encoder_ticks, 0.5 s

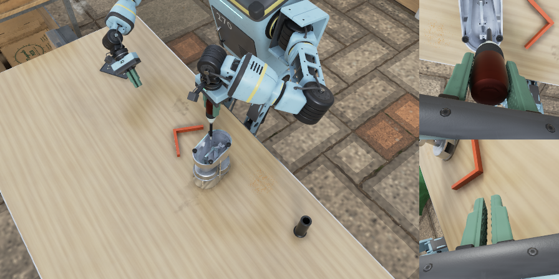R joints 71 51 -74 92 -59 51 -34, 478 -152 149, 1 82 -58, 76 -38 -52, 7. L joints 115 57 -78 112 102 -106 57, 419 286 381, 0 -1 -100, -1 -100 1, 37. Torso joints 480. Base. Camera 878 887 1327, -33 -44 -83, -80 60 0
2859,2628,1209,3092,1379,2633,1660,7,3358,2701,1156,3323,3211,845,2692,37,480,0,0,2048

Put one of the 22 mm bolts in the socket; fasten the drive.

2951,2715,1100,3076,1229,2712,2027,9,3345,2731,1126,3348,3190,880,2678,27,479,0,0,2048
